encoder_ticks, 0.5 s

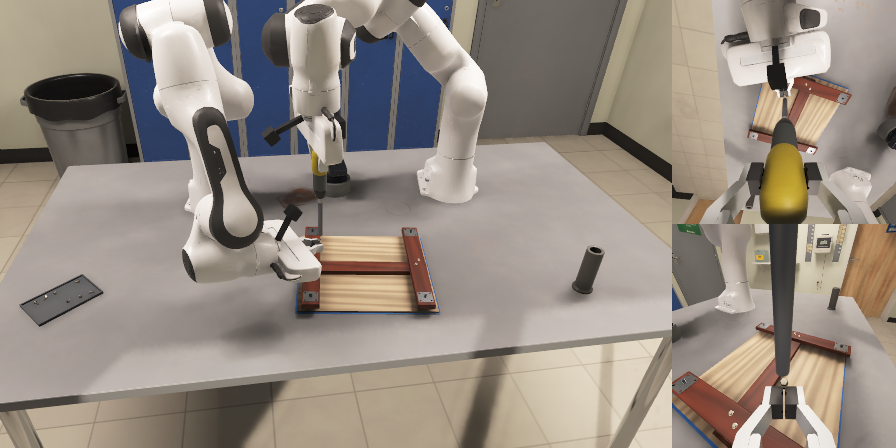R joints -10 31 16 127 69 81 24, 482 -121 898, -32 93 -14, 94 33 1, 2. L joints 109 43 -81 94 42 81 -57, 479 -115 1107, 0 3 -100, -98 -18 -1, 34. Camera 1417 -241 1576, -82 14 -55, 16 99 2
1937,2396,2231,3498,2833,2974,2325,2,3293,2539,1126,3118,2522,2972,1405,34

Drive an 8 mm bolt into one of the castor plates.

1937,2396,2231,3498,2833,2974,2324,0,3293,2545,1135,3129,2528,2952,1404,0
